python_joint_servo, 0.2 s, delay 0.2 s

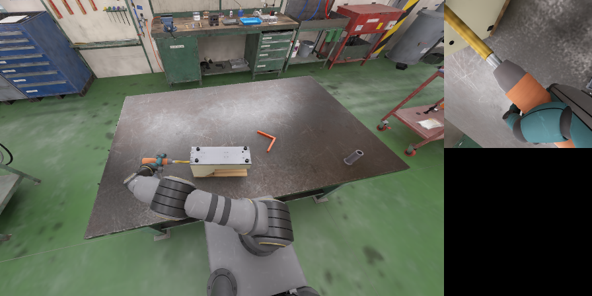R joints -72 63 -18 73 -62 53 -54, 493 359 927, 94 -28 16, 16 -2 -99, 0, tips 30 55 85, 17 30 59, 5 29 59. Torso joints 579. Base. Camera 12 146 1542, 58 -12 -80, -20 -98 0
arm.servo_j([-1.262, 1.101, -0.320, 1.279, -1.086, 0.921, -0.938])
arm.gripper.move(0.000)
arm.move_thumb(0.030, 0.055, 0.085)
arm.move_index(0.017, 0.030, 0.059)
arm.move_middle(0.005, 0.029, 0.059)
torso.move(0.579)
base.move(0.000, 0.000, 0.000)

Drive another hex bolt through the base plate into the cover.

arm.servo_j([-1.300, 1.124, -0.357, 1.290, -1.125, 0.944, -0.872])
arm.move_thumb(0.029, 0.058, 0.084)
arm.move_index(0.018, 0.038, 0.046)
arm.move_middle(0.005, 0.039, 0.046)
